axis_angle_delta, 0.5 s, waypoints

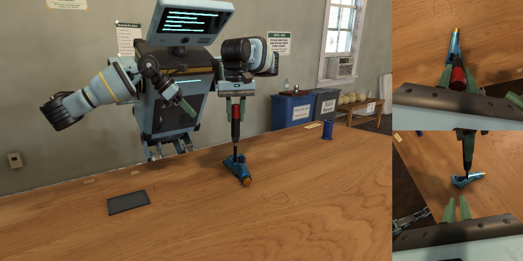R 443 -102 974, 27 58 -77, 91 -42 0, 12. L 549 2 962, 0 0 -100, -50 -87 0, 28. Base. Camera 1115 -438 1143, -85 44 -29, 47 88 -5

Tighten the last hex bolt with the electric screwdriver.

right position: 0.0 0.0 0.0
left position: 0.0 0.0 -0.7; gripper: 0.1
